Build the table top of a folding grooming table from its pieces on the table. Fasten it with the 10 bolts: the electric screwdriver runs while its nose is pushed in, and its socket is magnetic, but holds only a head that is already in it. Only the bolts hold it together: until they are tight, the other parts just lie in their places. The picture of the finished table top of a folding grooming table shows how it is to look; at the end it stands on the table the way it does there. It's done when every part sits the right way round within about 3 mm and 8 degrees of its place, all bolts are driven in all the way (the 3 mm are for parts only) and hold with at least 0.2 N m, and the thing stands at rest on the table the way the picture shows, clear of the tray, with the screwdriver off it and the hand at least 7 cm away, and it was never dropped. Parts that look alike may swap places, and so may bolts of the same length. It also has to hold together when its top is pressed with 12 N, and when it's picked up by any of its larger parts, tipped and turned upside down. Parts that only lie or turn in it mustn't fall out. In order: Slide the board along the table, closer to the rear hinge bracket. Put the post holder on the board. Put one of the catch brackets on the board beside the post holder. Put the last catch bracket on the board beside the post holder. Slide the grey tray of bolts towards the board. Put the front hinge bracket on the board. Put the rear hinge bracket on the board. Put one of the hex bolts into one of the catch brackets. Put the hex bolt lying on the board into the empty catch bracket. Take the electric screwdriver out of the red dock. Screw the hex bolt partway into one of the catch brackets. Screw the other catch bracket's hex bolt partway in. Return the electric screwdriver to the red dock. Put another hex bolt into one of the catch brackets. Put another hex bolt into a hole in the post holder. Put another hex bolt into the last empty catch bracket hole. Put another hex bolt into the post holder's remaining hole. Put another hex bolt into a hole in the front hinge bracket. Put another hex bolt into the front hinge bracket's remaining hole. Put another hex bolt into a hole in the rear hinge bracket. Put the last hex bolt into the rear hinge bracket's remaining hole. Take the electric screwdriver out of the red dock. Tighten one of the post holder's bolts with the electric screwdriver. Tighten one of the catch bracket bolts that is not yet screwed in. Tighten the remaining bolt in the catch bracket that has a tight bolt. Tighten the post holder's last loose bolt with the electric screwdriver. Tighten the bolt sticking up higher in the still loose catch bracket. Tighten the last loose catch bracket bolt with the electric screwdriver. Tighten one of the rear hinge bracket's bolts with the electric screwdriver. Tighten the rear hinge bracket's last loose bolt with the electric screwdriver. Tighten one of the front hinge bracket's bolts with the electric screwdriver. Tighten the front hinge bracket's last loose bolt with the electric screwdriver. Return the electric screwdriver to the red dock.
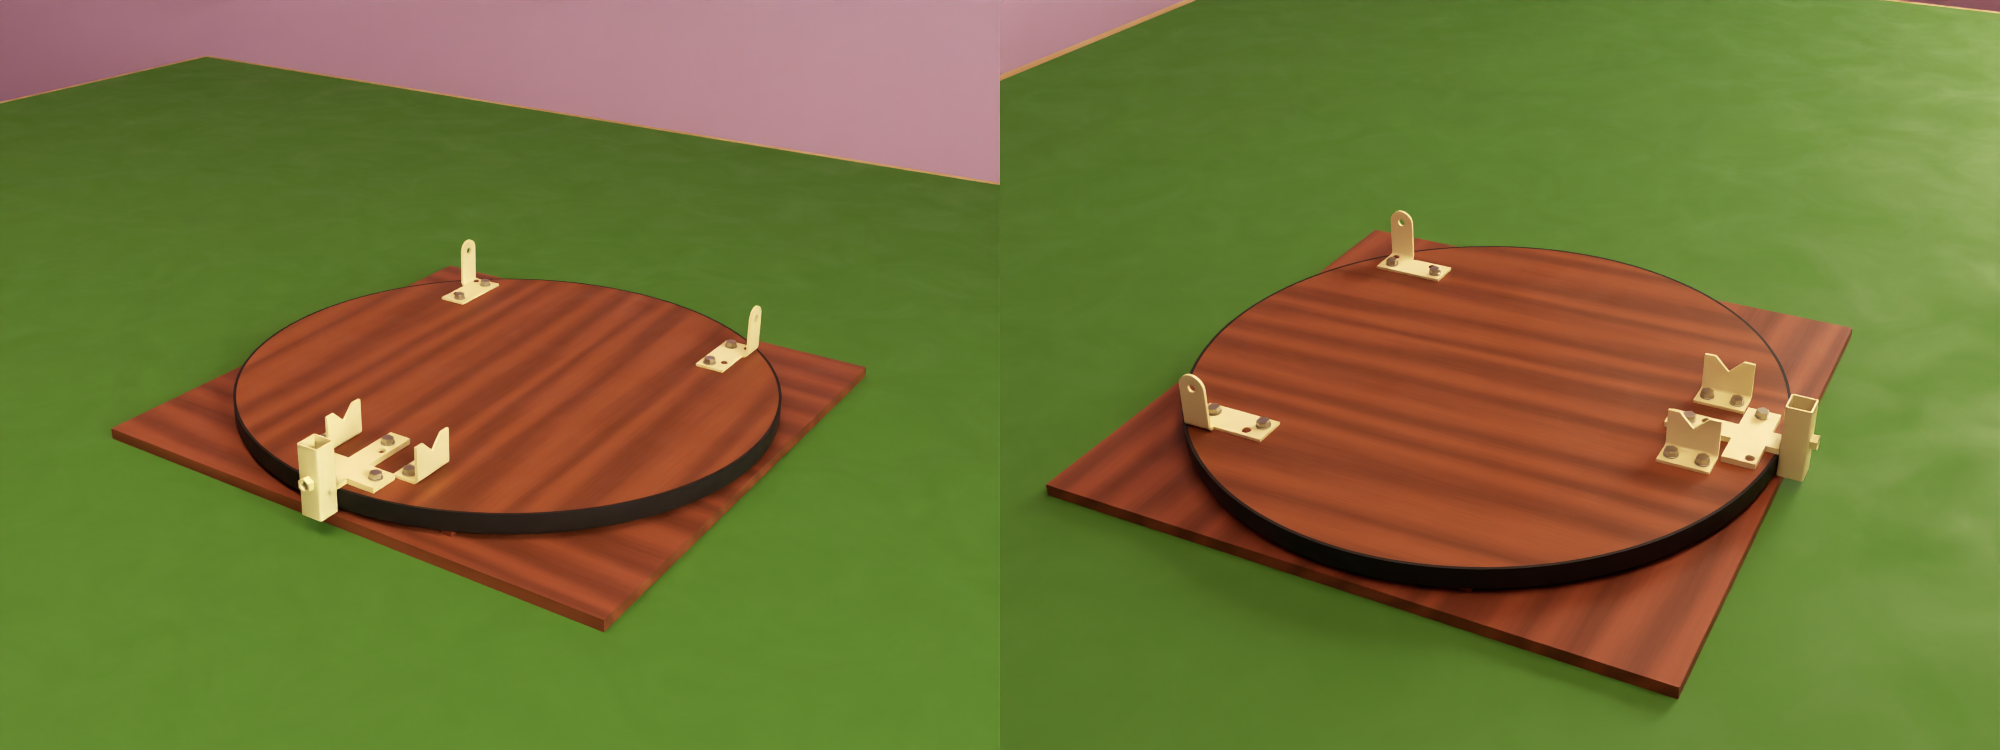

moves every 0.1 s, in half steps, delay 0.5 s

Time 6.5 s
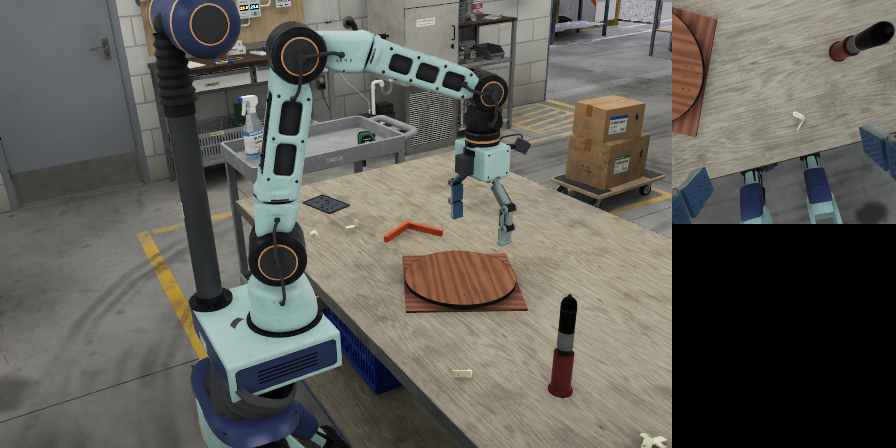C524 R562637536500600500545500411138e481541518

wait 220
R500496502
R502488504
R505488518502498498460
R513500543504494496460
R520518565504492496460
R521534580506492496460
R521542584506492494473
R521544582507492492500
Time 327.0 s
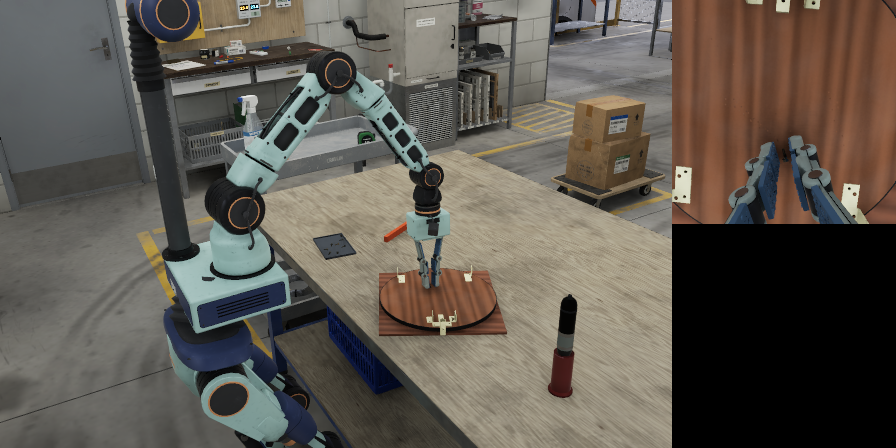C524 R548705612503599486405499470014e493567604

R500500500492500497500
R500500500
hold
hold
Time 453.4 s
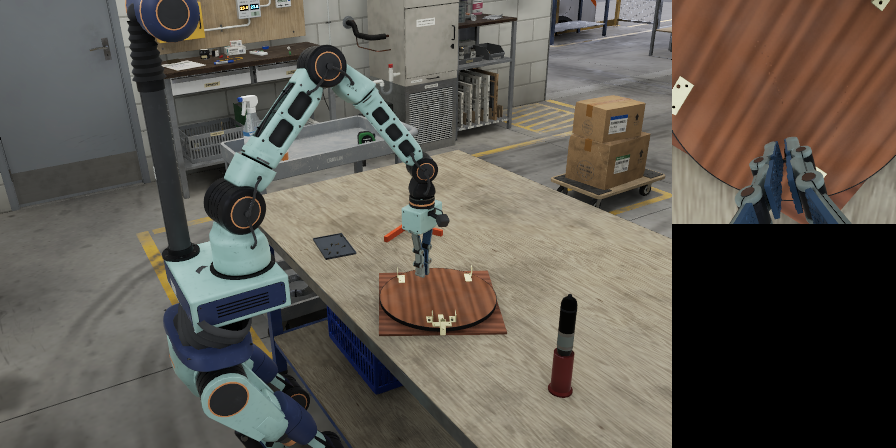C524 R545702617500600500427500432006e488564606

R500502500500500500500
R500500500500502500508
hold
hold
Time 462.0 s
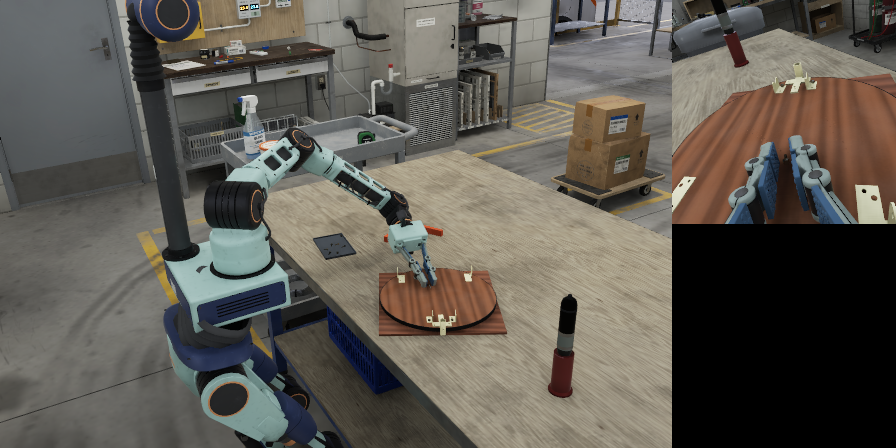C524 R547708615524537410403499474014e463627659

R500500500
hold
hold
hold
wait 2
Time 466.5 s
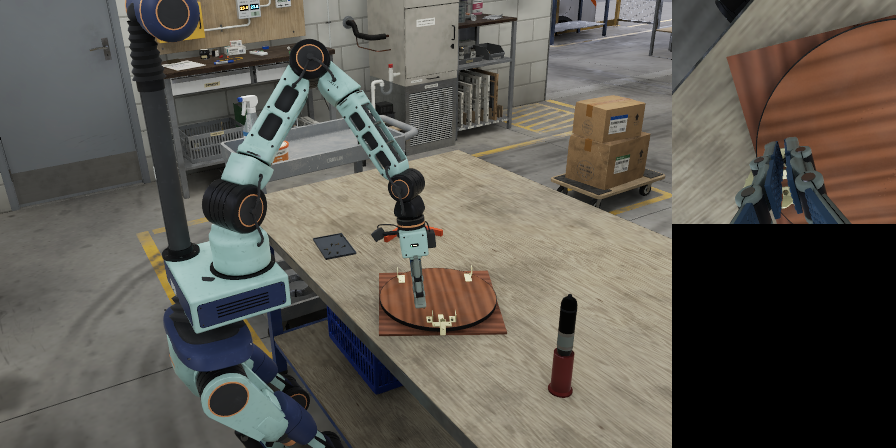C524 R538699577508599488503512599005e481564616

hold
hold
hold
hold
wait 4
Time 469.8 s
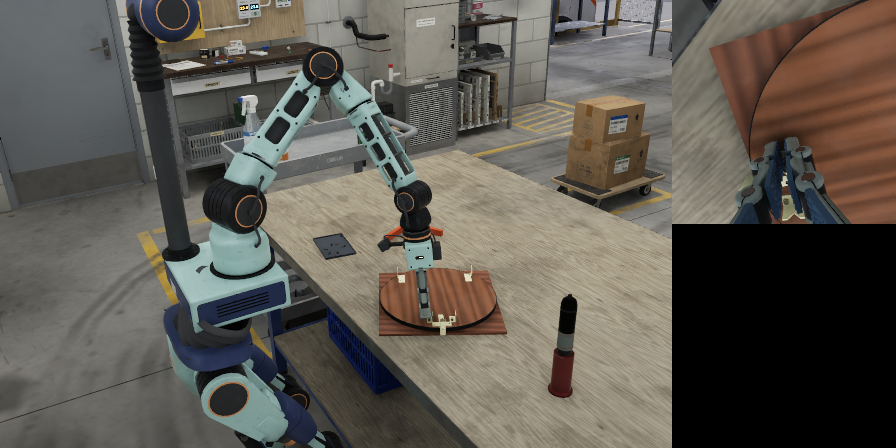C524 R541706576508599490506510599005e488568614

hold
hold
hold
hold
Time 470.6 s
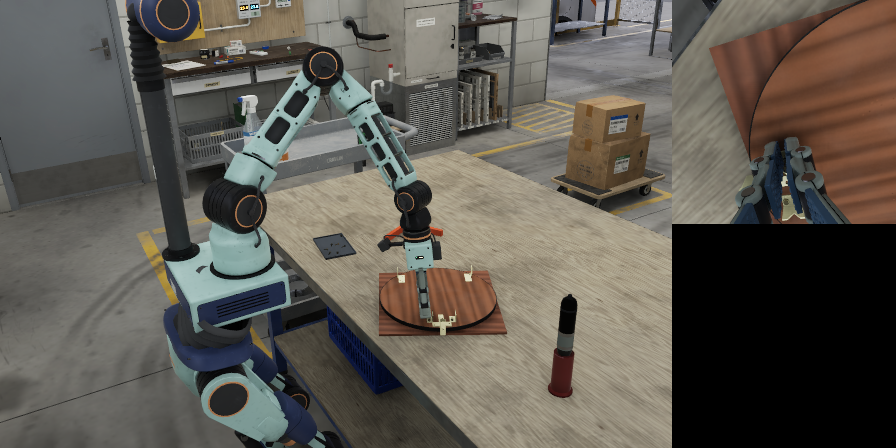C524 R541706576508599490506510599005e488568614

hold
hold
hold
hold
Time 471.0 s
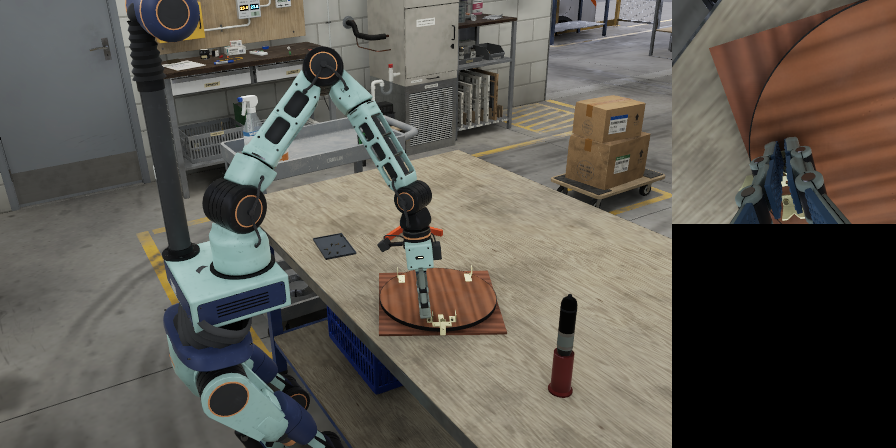C524 R541706576508599490506510599005e488568614

hold
hold
hold
hold
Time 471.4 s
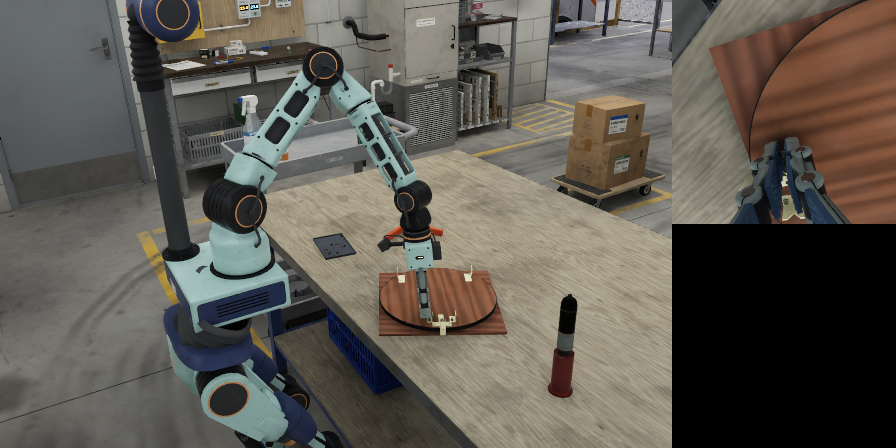C524 R541706576508599490506510599005e488568614

hold
hold
hold
hold
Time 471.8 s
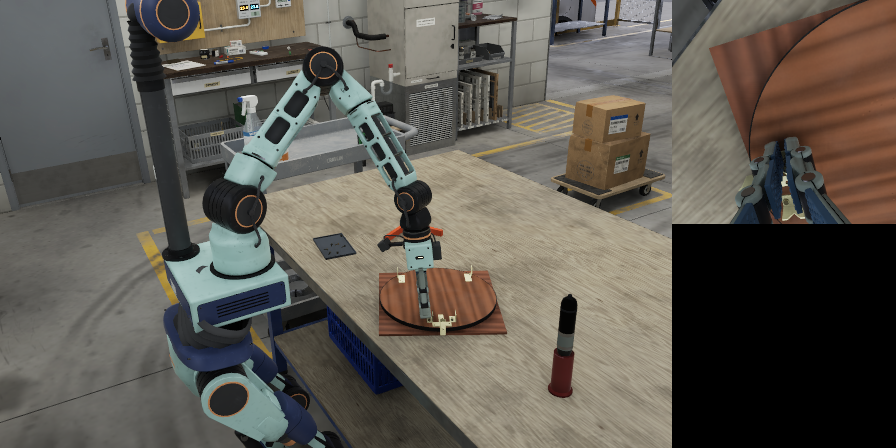C524 R541706576508599490506510599005e488568614

hold
hold
hold
hold
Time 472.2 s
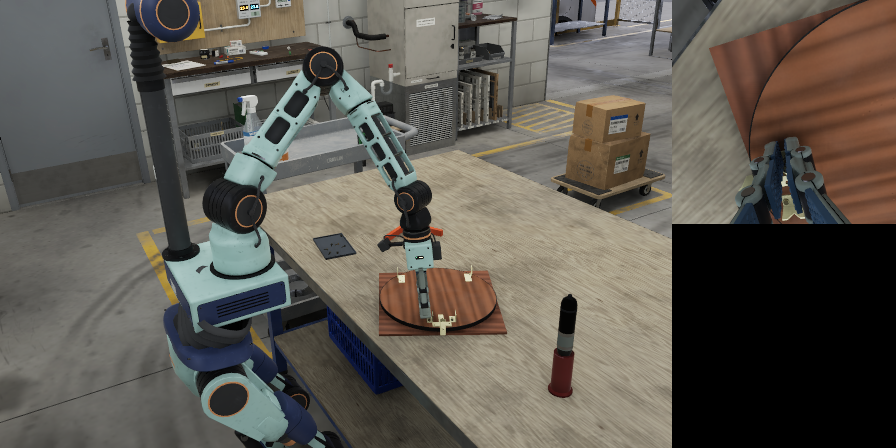C524 R541706576508599490506510599005e488568614

hold
hold
hold
R500500500500500500514
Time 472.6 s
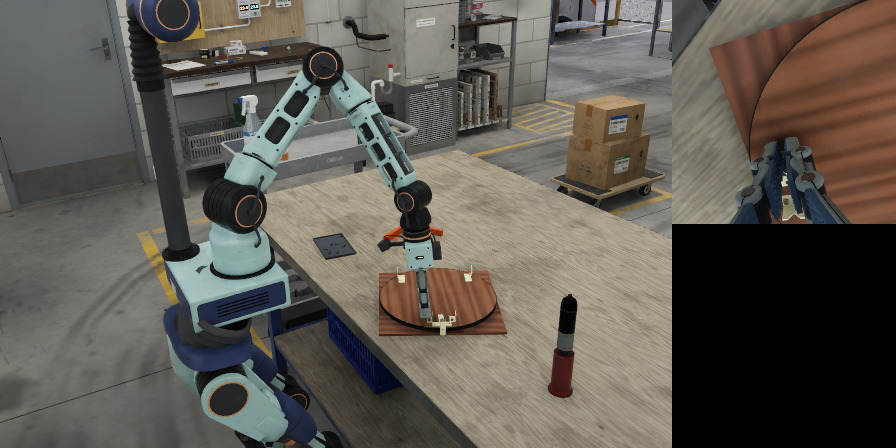C524 R541706576508599490506510599005e488568614

R500500500500500500504
hold
R500498500
R500494500500500500506
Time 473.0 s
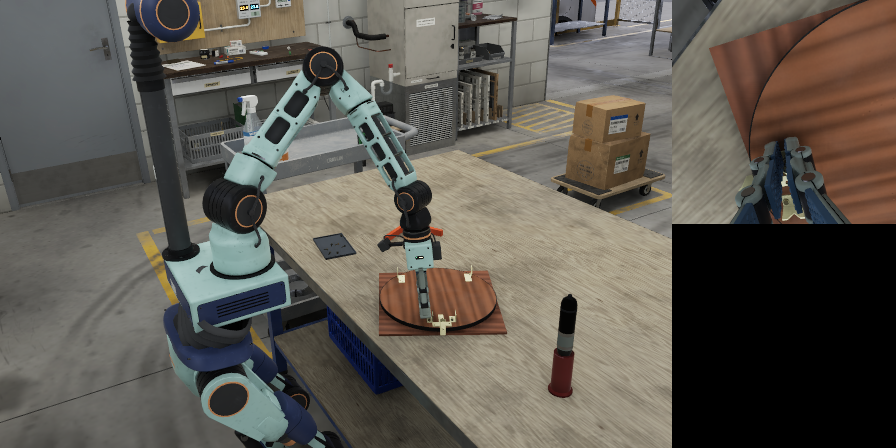C524 R541706576508599490506510599005e488568614

R496484506500496500500
R491472513500488502500
R479474539498468504500
R467488570497444508500
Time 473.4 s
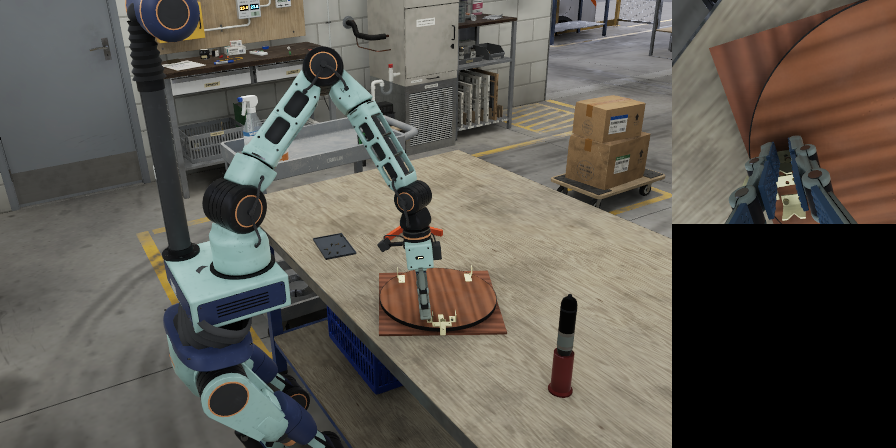C524 R541706576508599490506510599008e488568614

R458500587497432510500
R456502591497428510500
R456500591497428508500
R454502593497426508500
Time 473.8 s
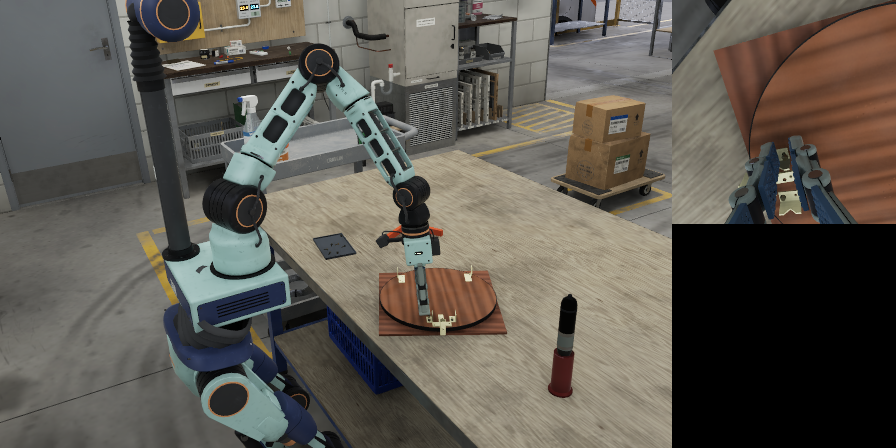C524 R540702577508599490502510599014e485566614

R456502589499428508500
R456502587499428508500
R456502589499428508500
R454502593499428508500
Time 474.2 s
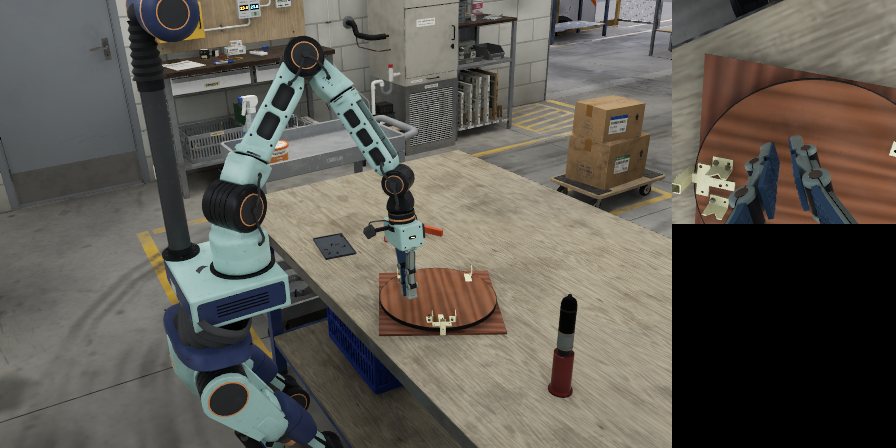C524 R532701595506599491456511589014e475561617

R454500591499428508500
R454500591499426508500
R456500589502426506500e490498503
R456500587502430506500
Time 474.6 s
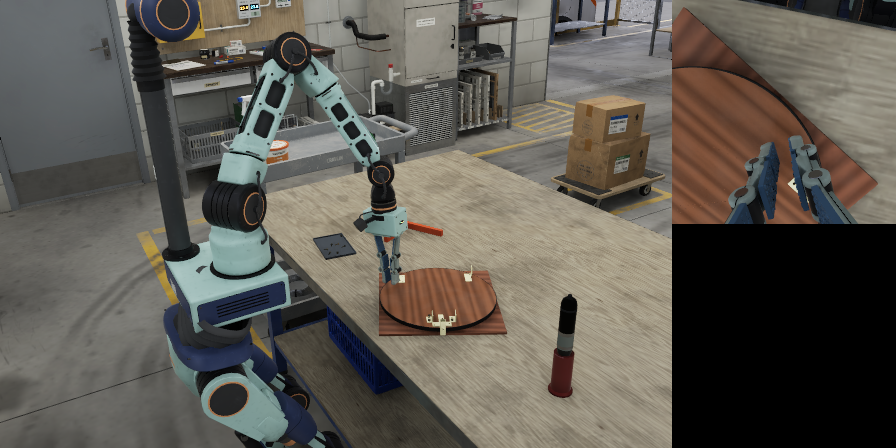C524 R522702614505600492415509553014e467559619

R456500587502430506500
R454502589502428506500
R454502589502426506500
R454500589502426504500
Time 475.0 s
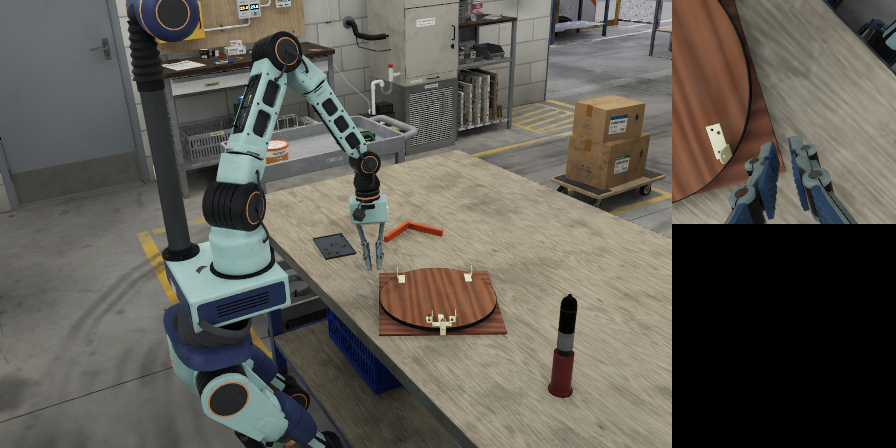C524 R512702635504600494400504500014e462559622

R454500589504428504500
R454500591504428504500
R458500589504430504500
R458502585502432502500
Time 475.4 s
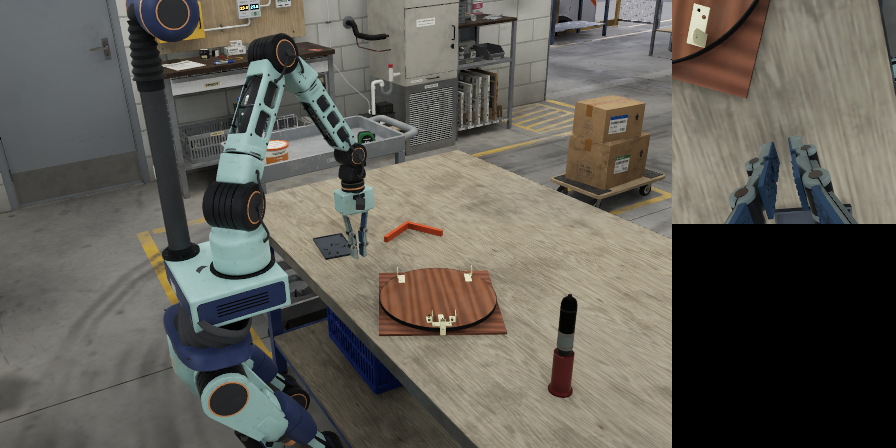C524 R502702654502600495414500449014e460560625

R467500568502446502500
R477500547502464502500
R490500523504482502500
R497500508502494500500
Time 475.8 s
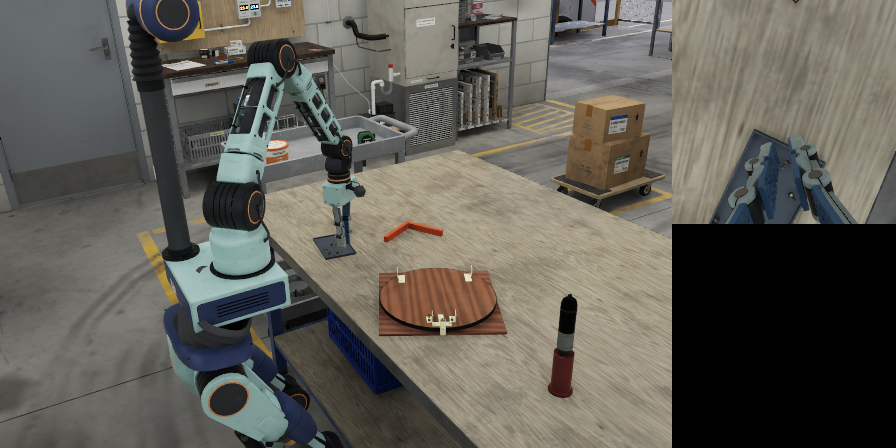C524 R492702673501600498454498411014e459563629

hold
R500500500
hold
hold
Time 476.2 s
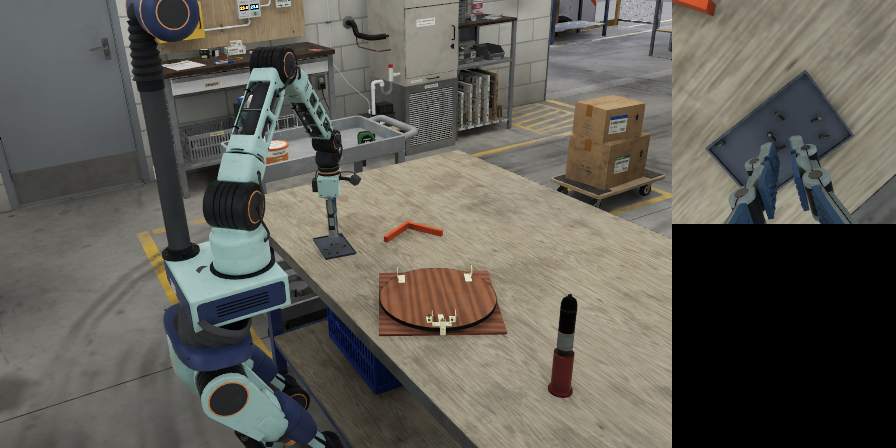C524 R485702687501600498493498400014e459567634

hold
hold
hold
hold
hold
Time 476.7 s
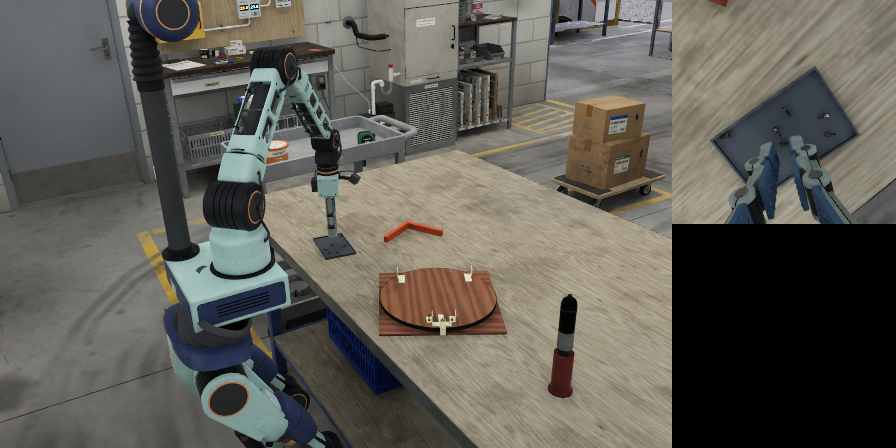C524 R484702688501600499496499400014e459567634

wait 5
R500500500500500500505
R496506500
R492514499
R488526501500498500500
R486534503
R488534501
R492526499
R496516500
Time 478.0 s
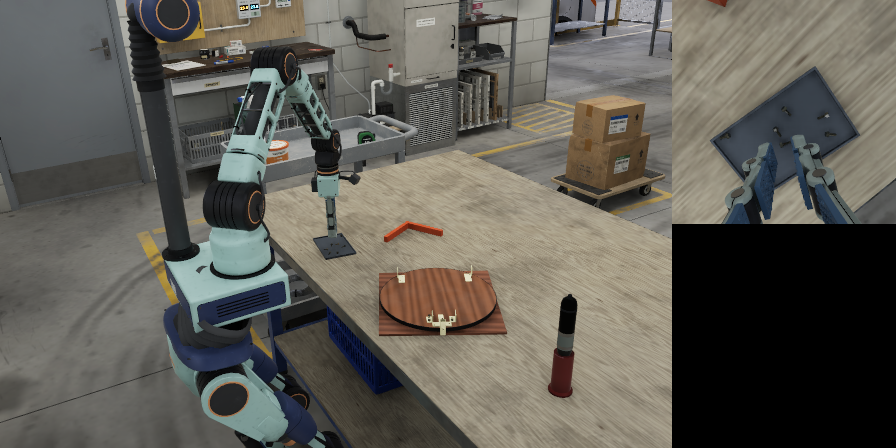C524 R484702688501600499496499400020e459567634

R498510500
hold
R500502500500500500490
R500502500500500500490
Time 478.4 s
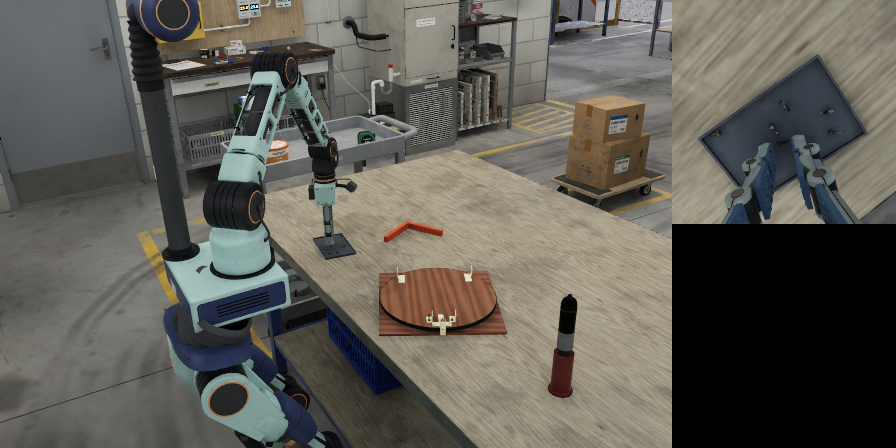C524 R481709688501600499497499400019e459571637

R500502500500500500484
hold
hold
hold
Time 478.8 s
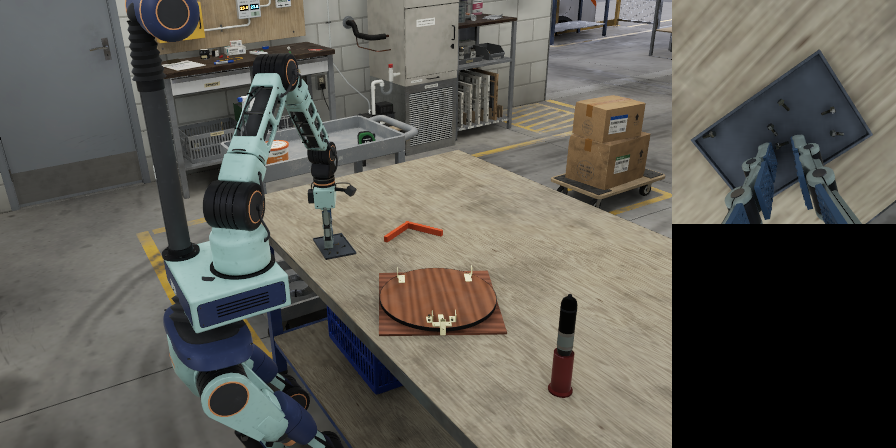C524 R481711688501600499497499400019e459572638

hold
hold
hold
hold
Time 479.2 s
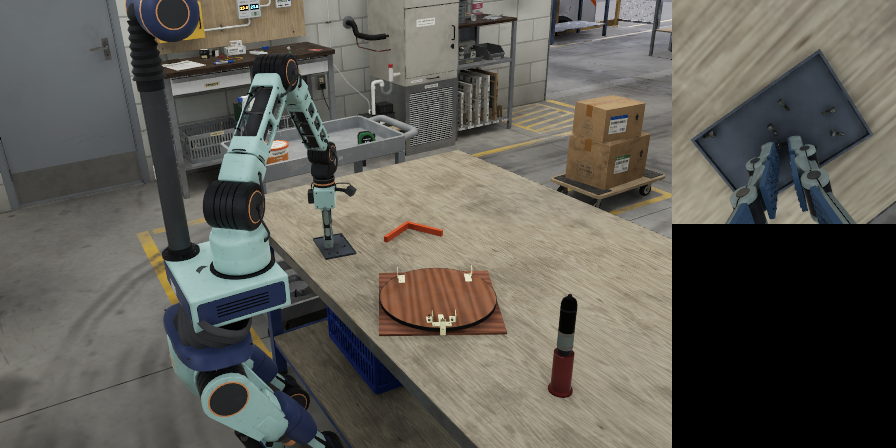C524 R481711688501600499497499400012e459572638

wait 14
R500498500
R500490500
R502476500
R502456498
R509446491
R526454468500496500500
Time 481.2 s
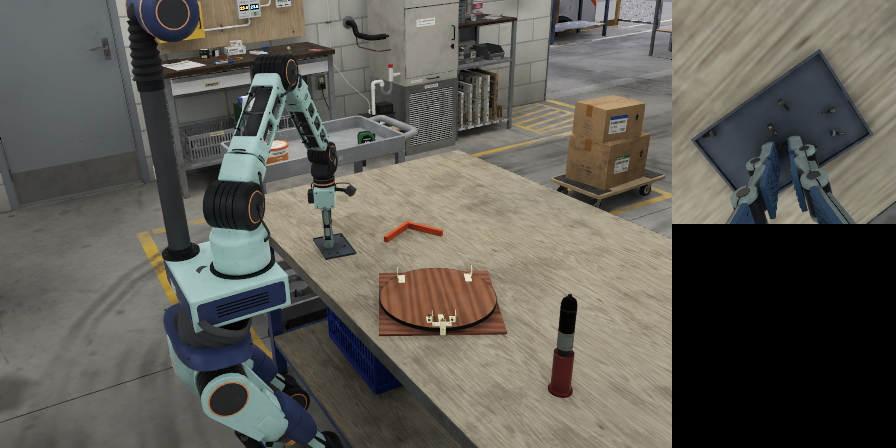C524 R481711689501600499497499400012e459572638

R546468445500492500500
R559480432500492502500
R563486426498492502500
R565490422498490500500
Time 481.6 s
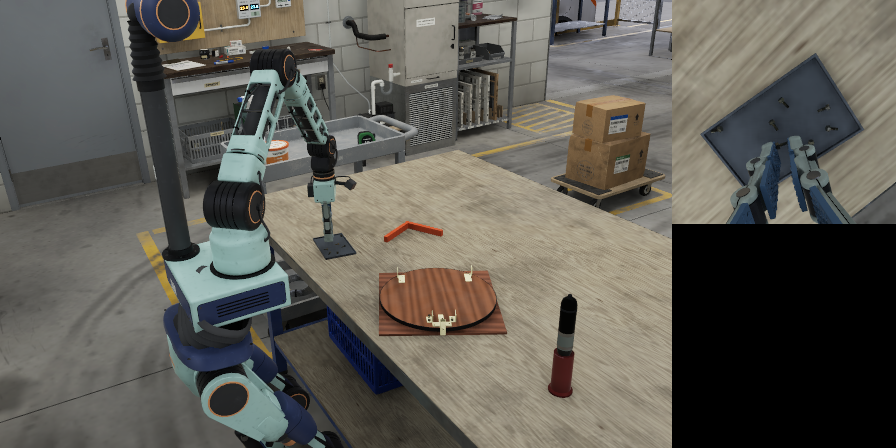C524 R481704688501600500497500400012e458569635

R565492422498490498500
R563494424498492500500
R563496424498492500500
R567496424500490500500
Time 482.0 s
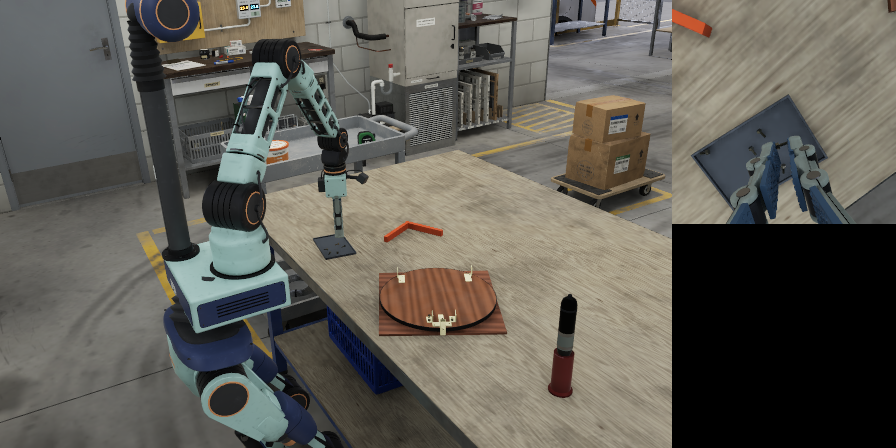C524 R491698676500600500502500400012e462562626

R565498424500490500500
R565500426500492500500
R563504426498492498500
R563506422498490498500
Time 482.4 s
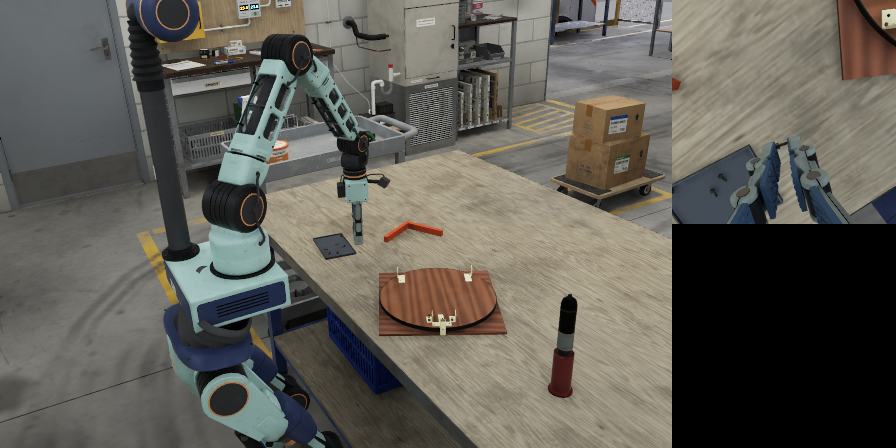C524 R505696659500600499509499400012e469558617

R563510422498490500500
R565512424500492500500
R565514426500492500500
R563512428500492498500
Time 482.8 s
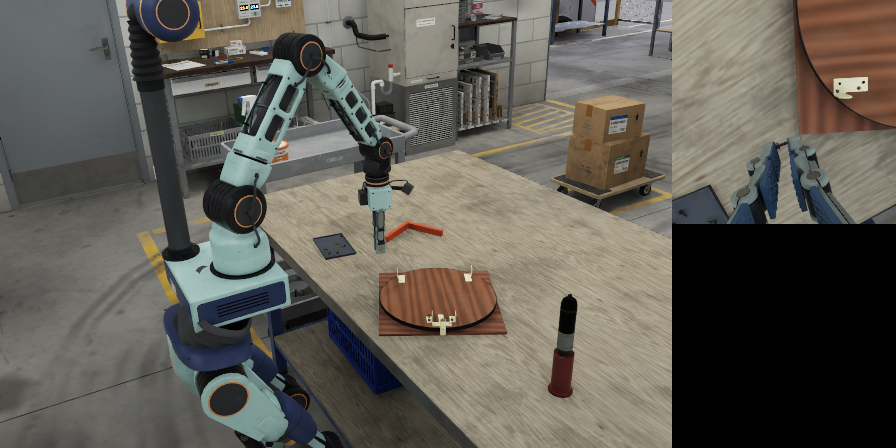C524 R519696643500600500515500401012e476557608

R556516434498492498500
R548524443498492498500
R533530458
R518530477500498500500
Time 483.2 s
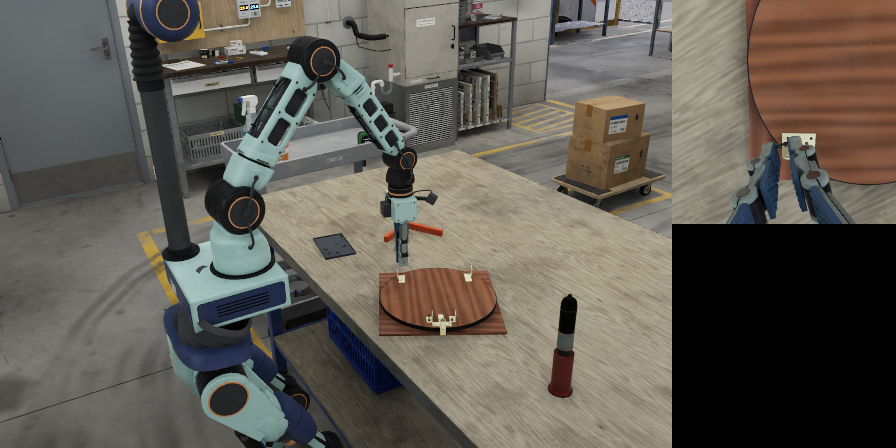C524 R533698626500600500522500403012e484559601

R504526494
R500516500
R500508500
hold
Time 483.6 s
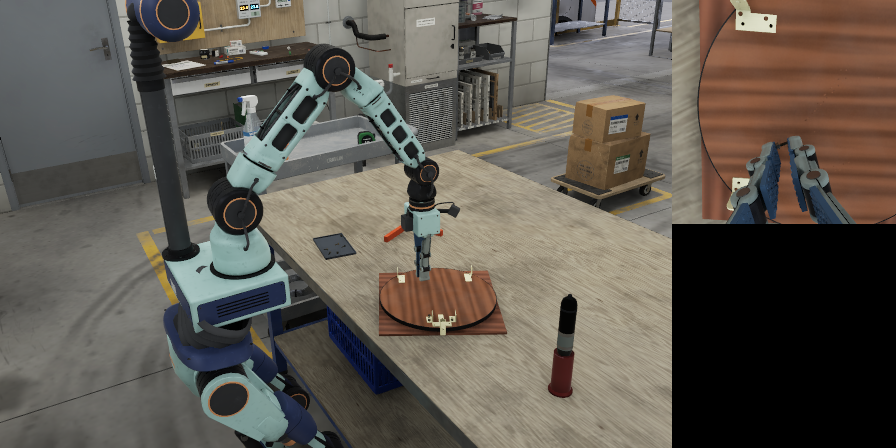C524 R544702613501600499528499404012e492562594

R500502500500500500514
R500502500500500500508
hold
hold
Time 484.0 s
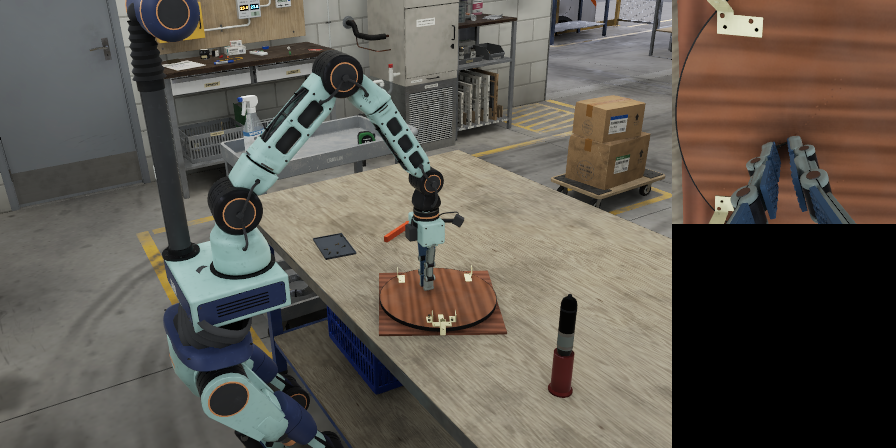C524 R546707611500600499529499404011e497566594

R500500502
R500496502
R500488502498506498494
R502482502492522495500
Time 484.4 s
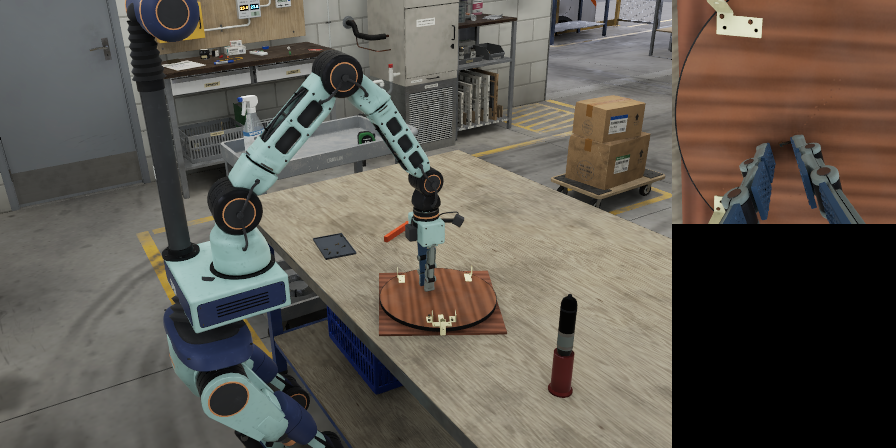C524 R546707611501600499529499404018e496566594

R502482502486540493500
R502490504481556491500
R502496504477566484500
R504498504475570480500e464522592
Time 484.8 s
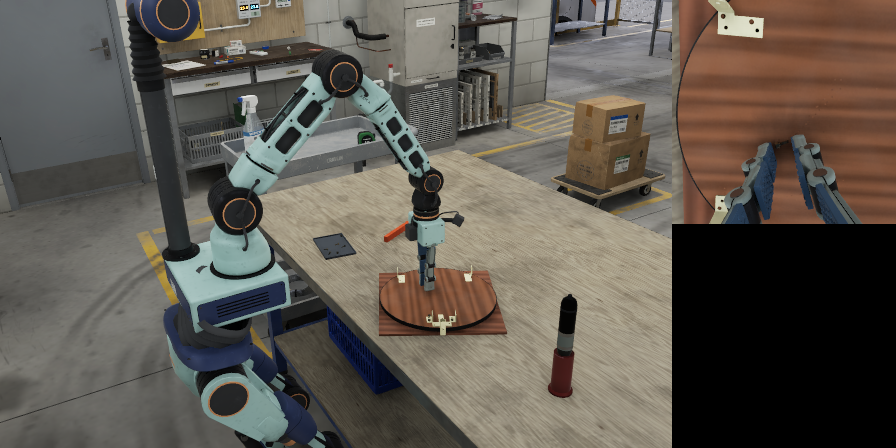C524 R546706611501600499528499404017e496566594

R502498502475570476500
R504498502478570472500
R502500504478568470500
R502500504478566466500
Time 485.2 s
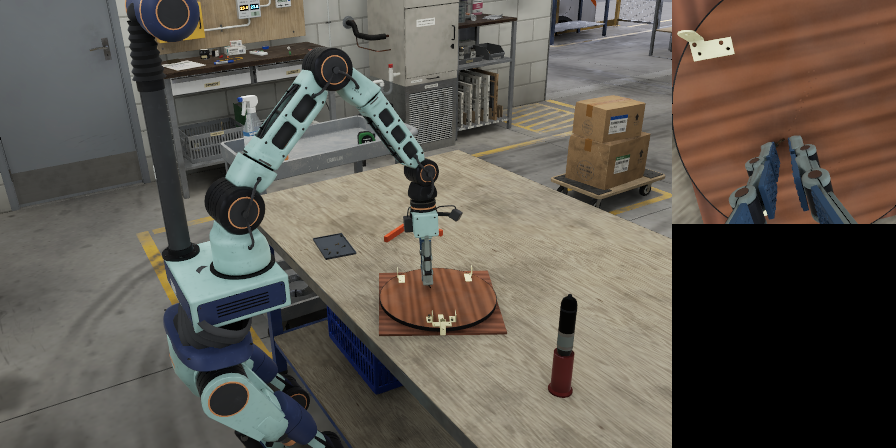C524 R546703612504599487494488401014e491565603

R502500504480564463500
R502498502483558461500
R502500502484552463500
R502502502490536473500
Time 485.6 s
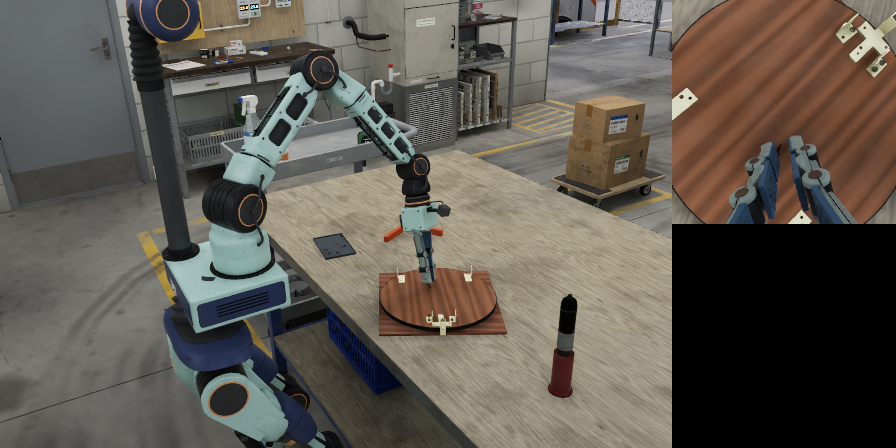C524 R547703613510594467443478421014e483570622

R502502500493522482500
hold
hold
R500500500500500500500
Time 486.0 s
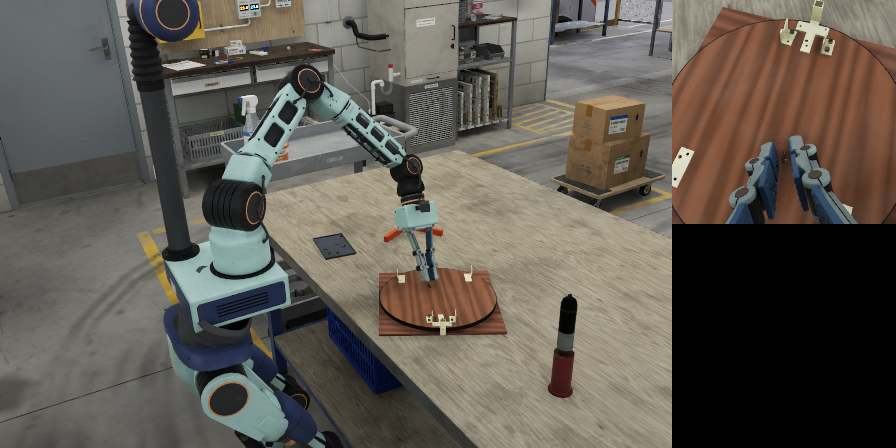C524 R547703613515585449410490458014e473582640

hold
R500500500
hold
hold
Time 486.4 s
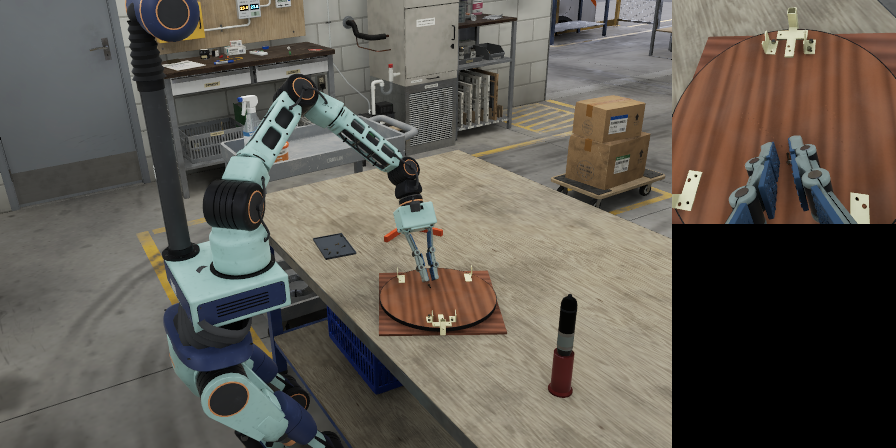C524 R548703614516581443404499471014e469589646

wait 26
R500500500498500500500
R498502502488500497500
R498504504474500492500
R495510508455498485500
R495512510439498480500
R495518510439496482500
R498520506453498485500
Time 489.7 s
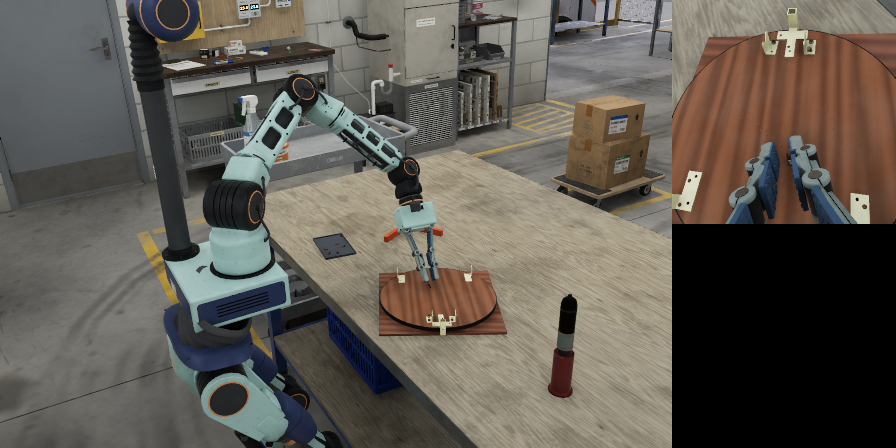C524 R548703613516580443404499471014e469590647

R500514502475498490500
R500510500490498497500
hold
hold
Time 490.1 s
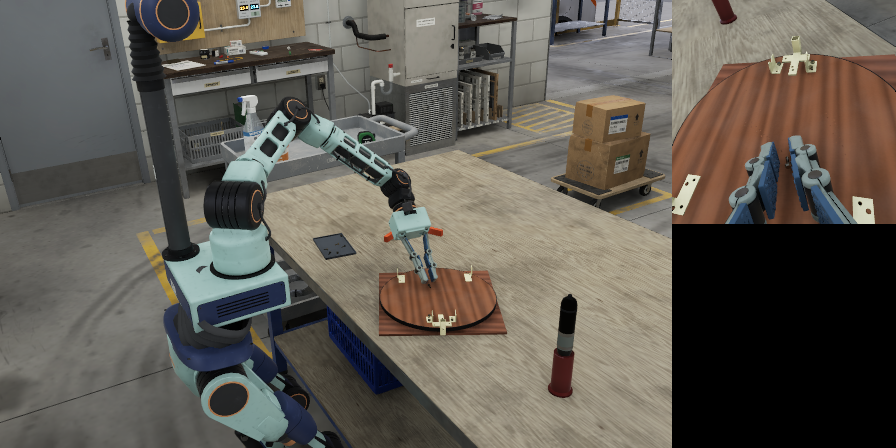C524 R547705615523558422404499471014e462610657

hold
hold
hold
hold
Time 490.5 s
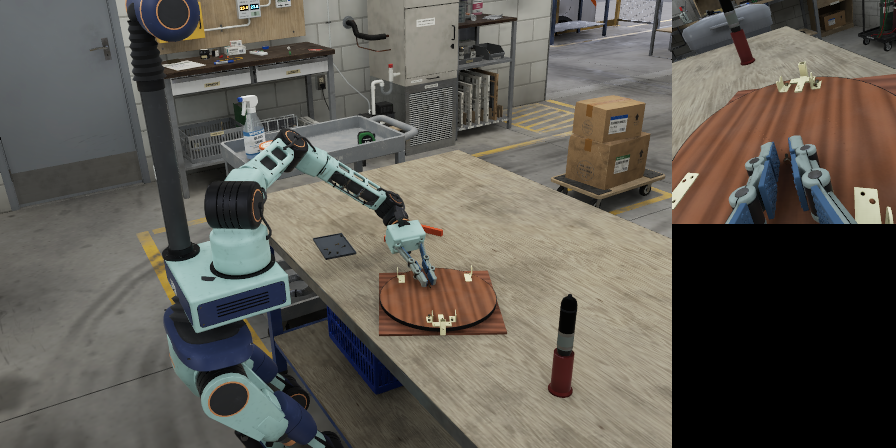C524 R547707615528537411405499470014e459628660

hold
hold
hold
hold
hold
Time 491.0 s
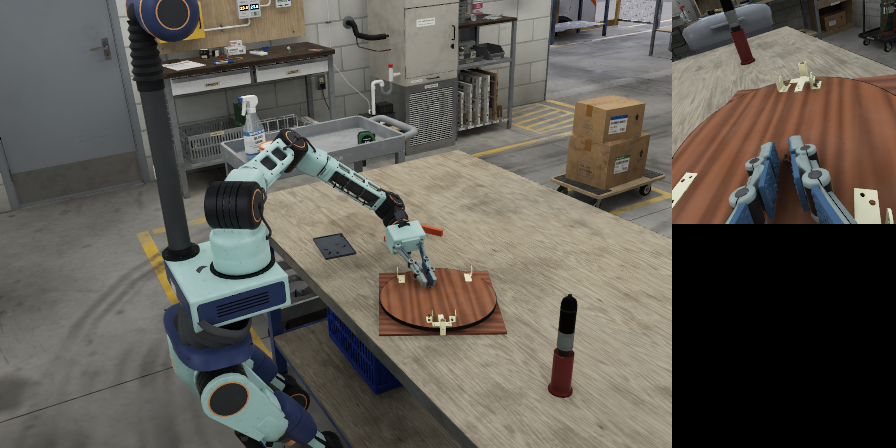C524 R547708615528537411405499470014e459628660

hold
hold
hold
hold
hold
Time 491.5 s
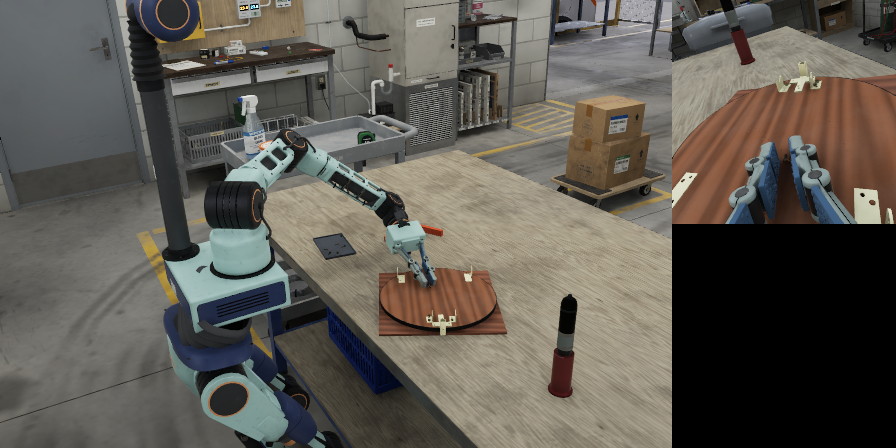C524 R547708615528537411405499470014e459628660

hold
hold
hold
hold
hold
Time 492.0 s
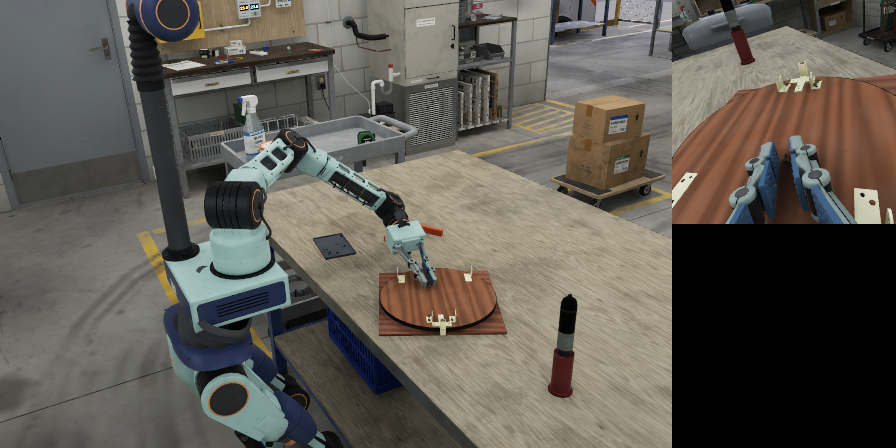C524 R547708615528537411405499470014e459628660

hold
hold
hold
hold
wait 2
